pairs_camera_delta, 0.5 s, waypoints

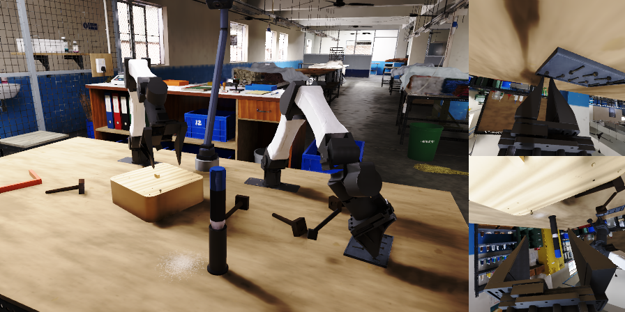R -198 20 944, 34 84 -43, 88 -12 47, 74. L 323 222 756, 63 78 3, 31 -28 91, 11. Camera 1220, 2 -95 -30

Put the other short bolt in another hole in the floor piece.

R: position x=+0 y=+0 z=+0 rotation rx=+0.1 ry=+0.1 rz=+0.1 | L: position x=+1 y=+3 z=-2 rotation rx=-0.6 ry=-1.5 rz=-0.6
